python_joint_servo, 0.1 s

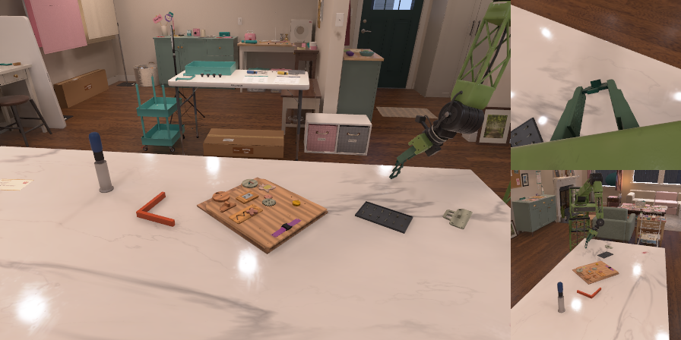R joints -7 62 102 -75 39 155, 883 -54 96, 12 -60 -79, -98 -19 0, 38. Torso joints 816. Base. Camera 1780 725 593, -35 -82 -45, -92 39 0
arm.servo_j([-0.114, 1.083, 1.786, -1.309, 0.686, 2.714])
arm.gripper.move(0.038)
torso.move(0.816)
base.move(0.000, 0.000, 0.000)

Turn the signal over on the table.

arm.servo_j([-0.145, 1.127, 1.747, -1.296, 0.846, 2.789])
arm.gripper.move(0.034)
